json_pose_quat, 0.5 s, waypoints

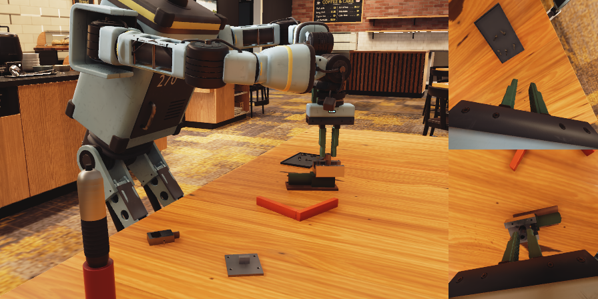R 624 -81 95, 0 0 -100, -89 -46 0, 17. L 485 268 154, 0 -1 -100, -67 74 -1, 25. Base. Camera 920 -1163 369, -47 85 -24, 88 48 -1
{"right": {"position": [0.624, -0.081, 0.095], "rotation": [0.001, -0.854, 0.521, -0.002], "gripper": 0.017}, "left": {"position": [0.485, 0.268, 0.154], "rotation": [0.001, 0.360, -0.933, 0.004], "gripper": 0.025}, "base": [0.000, 0.000, 0.000]}

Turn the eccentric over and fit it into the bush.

{"right": {"position": [0.624, -0.081, 0.078], "rotation": [-0.001, -0.854, 0.521, -0.001], "gripper": 0.000}, "left": {"position": [0.485, 0.268, 0.153], "rotation": [0.001, 0.360, -0.933, 0.003]}}
